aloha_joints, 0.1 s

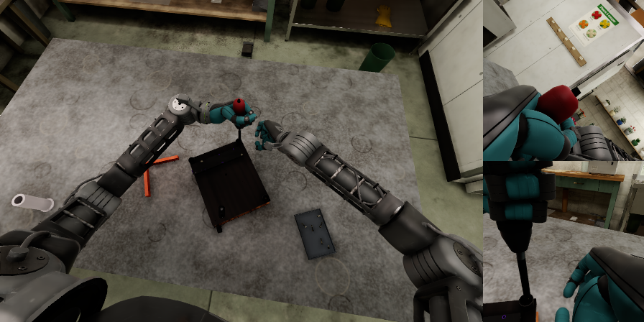R joints 61 22 -86 88 50 -37 62, 532 105 95, -19 46 -87, 93 38 0, 7, tips 17 32 106, 18 63 108, 6 44 74, -10 40 66. L joints 14 31 -17 93 123 -61 7, 491 106 248, -42 -91 4, -91 42 -3, 0, tips 35 -62 103, 20 -36 70, 5 -35 69, -9 -31 64. Torso joints 359. Base. Camera 211 22 737, 33 14 -93, 40 -92 0
[0.241, 0.542, -0.298, 1.621, 2.146, -1.072, 0.117, 0.00, 0.035, -0.062, 0.103, 0.020, -0.036, 0.070, 0.005, -0.035, 0.069, -0.009, -0.031, 0.064, 1.064, 0.387, -1.507, 1.528, 0.873, -0.638, 1.081, 0.07, 0.017, 0.032, 0.106, 0.018, 0.063, 0.108, 0.006, 0.044, 0.074, -0.010, 0.040, 0.066, 0.359, 0.000, 0.000, 0.000]

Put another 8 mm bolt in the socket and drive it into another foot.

[0.241, 0.546, -0.299, 1.624, 2.143, -1.071, 0.118, 0.00, 0.035, -0.064, 0.103, 0.021, -0.046, 0.057, 0.006, -0.043, 0.058, -0.010, -0.041, 0.054, 1.065, 0.386, -1.507, 1.527, 0.875, -0.638, 1.080, 0.07, 0.017, 0.031, 0.106, 0.018, 0.063, 0.108, 0.006, 0.044, 0.074, -0.010, 0.040, 0.066, 0.359, 0.000, 0.000, 0.000]
